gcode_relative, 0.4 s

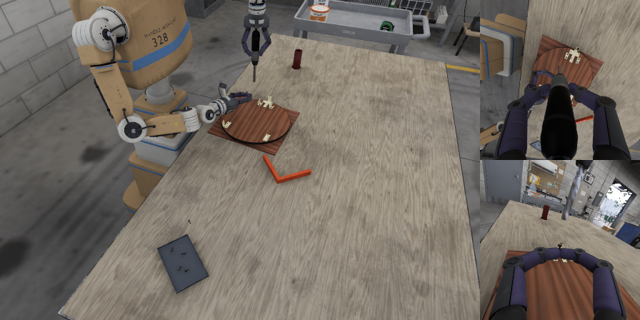R 393 73 101, 41 91 -8, 89 -37 27, 0, tips 0 -7 130, 0 6 130. L 404 115 268, 2 -3 -100, 94 34 1, 24, tips 0 20 146, 0 -21 147. Base. Camera 756 -962 824, -25 65 -71, 93 36 1

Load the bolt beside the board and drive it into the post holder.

T1 G91 G1 X6.0 Y33.3 Z4.8 A9.2 B10.4 C-5.1 S0.0
T2 G91 G1 X0.0 Y0.3 Z-0.2 A0.0 B0.0 C0.0 S8.9
